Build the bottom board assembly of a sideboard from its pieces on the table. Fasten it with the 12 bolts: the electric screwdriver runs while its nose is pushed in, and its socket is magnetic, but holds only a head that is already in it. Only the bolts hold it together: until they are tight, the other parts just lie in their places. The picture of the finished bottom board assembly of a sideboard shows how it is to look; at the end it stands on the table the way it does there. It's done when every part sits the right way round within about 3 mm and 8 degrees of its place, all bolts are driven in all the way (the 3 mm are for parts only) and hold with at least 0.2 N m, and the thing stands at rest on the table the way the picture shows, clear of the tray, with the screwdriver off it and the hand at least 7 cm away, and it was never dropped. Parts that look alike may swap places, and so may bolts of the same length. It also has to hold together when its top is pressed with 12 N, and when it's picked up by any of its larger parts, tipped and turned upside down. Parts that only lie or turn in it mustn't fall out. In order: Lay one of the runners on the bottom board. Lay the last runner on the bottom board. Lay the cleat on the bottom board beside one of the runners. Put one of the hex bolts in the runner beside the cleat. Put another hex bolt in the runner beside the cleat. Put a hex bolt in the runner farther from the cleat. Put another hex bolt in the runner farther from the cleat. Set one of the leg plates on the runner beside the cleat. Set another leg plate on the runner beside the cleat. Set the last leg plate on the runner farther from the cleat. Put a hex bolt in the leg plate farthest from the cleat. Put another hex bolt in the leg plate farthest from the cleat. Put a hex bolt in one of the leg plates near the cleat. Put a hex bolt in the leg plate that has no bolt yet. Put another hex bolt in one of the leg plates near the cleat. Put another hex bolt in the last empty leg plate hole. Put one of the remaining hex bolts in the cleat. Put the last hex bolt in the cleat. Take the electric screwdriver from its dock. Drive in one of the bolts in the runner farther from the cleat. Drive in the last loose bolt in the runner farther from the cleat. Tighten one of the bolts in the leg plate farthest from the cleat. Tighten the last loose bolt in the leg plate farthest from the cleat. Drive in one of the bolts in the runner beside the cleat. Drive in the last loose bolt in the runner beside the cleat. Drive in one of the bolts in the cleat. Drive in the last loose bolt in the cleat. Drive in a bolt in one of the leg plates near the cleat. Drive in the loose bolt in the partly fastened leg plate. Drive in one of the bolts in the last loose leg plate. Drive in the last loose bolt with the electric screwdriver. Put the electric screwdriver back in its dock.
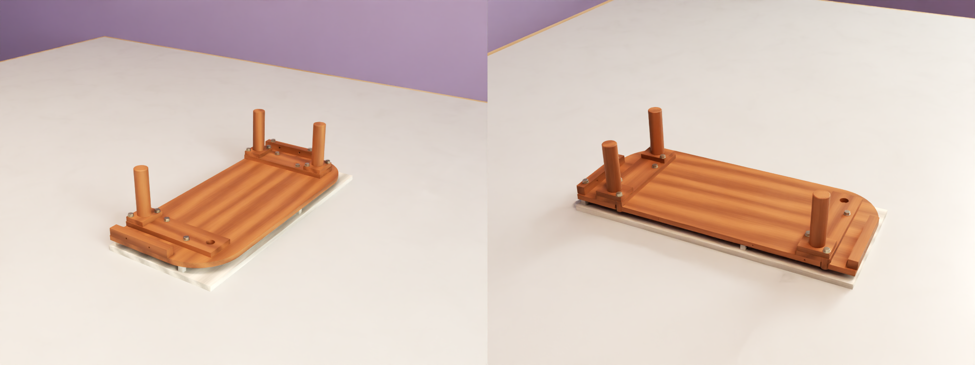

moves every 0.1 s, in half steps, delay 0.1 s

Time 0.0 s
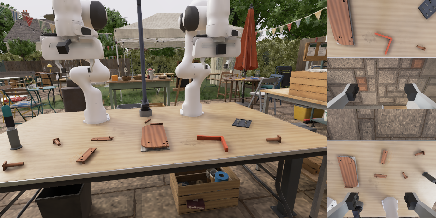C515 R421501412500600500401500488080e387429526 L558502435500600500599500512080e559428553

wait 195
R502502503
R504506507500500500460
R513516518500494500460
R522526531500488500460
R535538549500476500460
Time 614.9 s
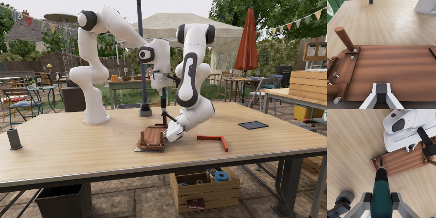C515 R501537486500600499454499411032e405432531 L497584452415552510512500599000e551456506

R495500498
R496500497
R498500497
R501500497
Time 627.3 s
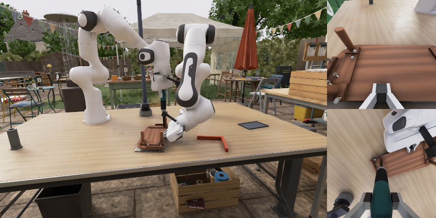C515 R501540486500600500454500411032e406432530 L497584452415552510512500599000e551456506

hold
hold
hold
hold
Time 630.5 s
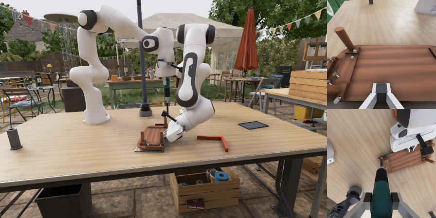C515 R507523493501600500454500411032e403430535 L497584452415552510512500599000e551456506

hold
hold
hold
hold
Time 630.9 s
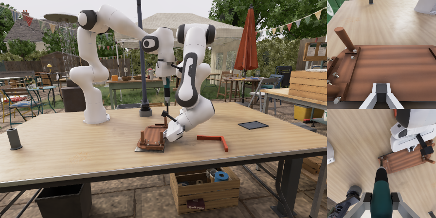C515 R507523493501600500454500411032e403430535 L497584452415552510512500599000e551456506

hold
hold
hold
hold
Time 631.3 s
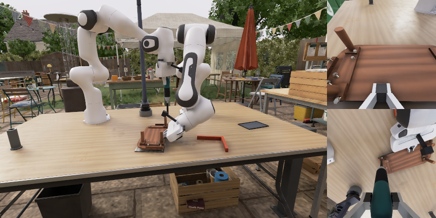C515 R507523493501600500454500411032e403430535 L497584452415552510512500599000e551456506

hold
R500500500
R500508500
R499520498
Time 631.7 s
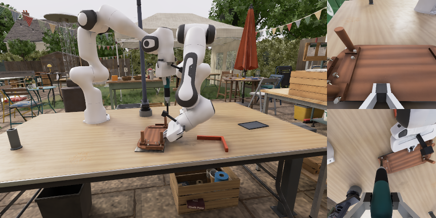C515 R507523493501600500454500411032e403430535 L497584452415552510512500599000e551456506

R497536499
R497544499
R497542499
R499532498
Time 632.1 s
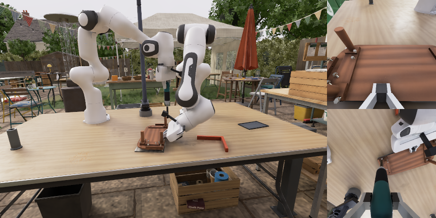C515 R507530492500600500454500411032e405431533 L497584452415552510512500599000e551456506

R499522498
R497514499
R497506499
R497504499
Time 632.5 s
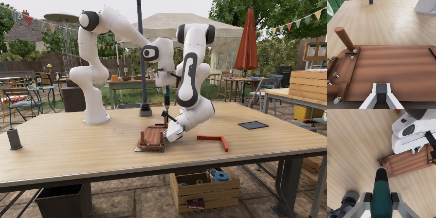C515 R506535492501600500454500411032e406432531 L497584452415552510512500599000e551456506

hold
hold
R500500500
R502500499
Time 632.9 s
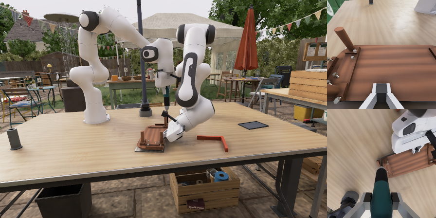C515 R506536492501600500454500411032e406432531 L497584452415552510512500599000e551456506

hold
hold
R501500502
hold
